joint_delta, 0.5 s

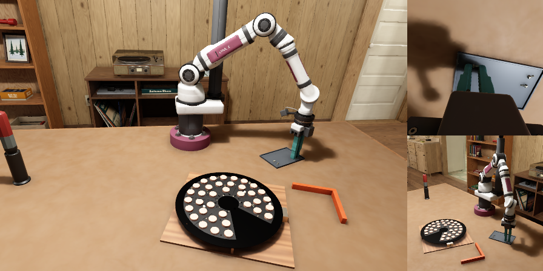R joints -66 47 98 -10 40 29, 170 389 15, 0 0 -100, 45 -89 0, 10. Camera 951 -117 520, -88 16 -46, 16 99 4

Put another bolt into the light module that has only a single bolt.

R492496509499493512514
